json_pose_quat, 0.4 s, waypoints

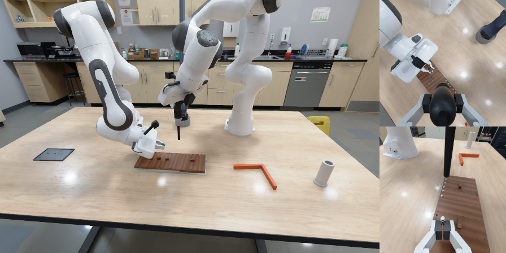R 378 -48 76, -16 89 -43, 98 19 2, 2. L 372 33 284, -35 -40 -85, -76 65 0, 33. Camera 1050 144 532, -88 -8 -46, -9 100 -1
{"right": {"position": [0.378, -0.048, 0.076], "rotation": [0.406, -0.536, -0.654, -0.347], "gripper": 0.002}, "left": {"position": [0.372, 0.033, 0.284], "rotation": [0.252, 0.401, -0.873, 0.113], "gripper": 0.033}}

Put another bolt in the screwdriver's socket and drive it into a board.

{"right": {"position": [0.391, -0.015, 0.096], "rotation": [0.457, -0.530, -0.580, -0.417], "gripper": 0.000}, "left": {"position": [0.388, 0.008, 0.310], "rotation": [0.226, 0.549, -0.789, 0.158], "gripper": 0.001}}
